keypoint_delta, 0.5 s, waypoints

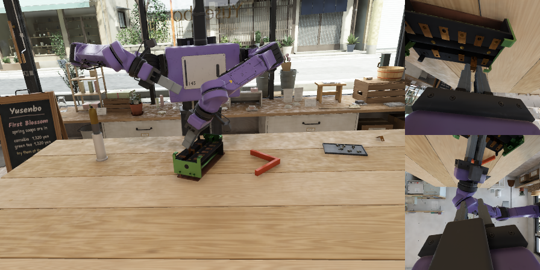R -91 170 893, 85 53 -1, -9 17 98, 26. L -71 363 907, -47 86 22, -44 -1 -90, 14. Base. Camera 475, -2 35 94, 100 6 0

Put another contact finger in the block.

R500500501499501498500500499 L498515501501500504497500496 B500500499
